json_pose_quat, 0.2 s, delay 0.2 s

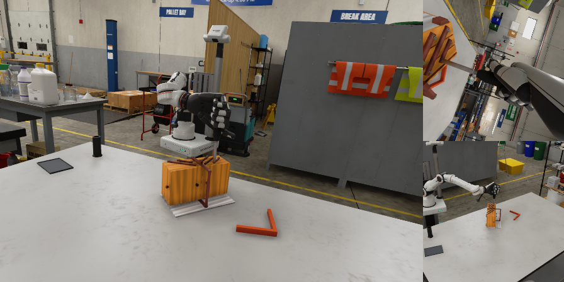R 632 661 299, 46 84 -30, -86 50 9, 0, tips 92 136 113, 31 50 89, 8 54 78, -17 56 79, -41 61 67. Base. Camera 1332 1049 503, -81 -51 -30, -56 82 10
{"arm": {"position": [0.632, 0.661, 0.299], "rotation": [0.494, -0.379, 0.712, 0.325], "gripper": 0.000, "thumb": [0.092, 0.136, 0.113], "index": [0.031, 0.050, 0.089], "middle": [0.008, 0.054, 0.078], "ring": [-0.017, 0.056, 0.079], "little": [-0.041, 0.061, 0.067]}, "base": [0.000, 0.000, 0.000]}

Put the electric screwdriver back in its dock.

{"arm": {"position": [0.631, 0.660, 0.303], "rotation": [0.500, -0.377, 0.707, 0.329], "thumb": [0.092, 0.136, 0.114], "index": [0.032, 0.051, 0.087], "middle": [0.008, 0.056, 0.078], "ring": [-0.017, 0.058, 0.076], "little": [-0.041, 0.061, 0.068]}}
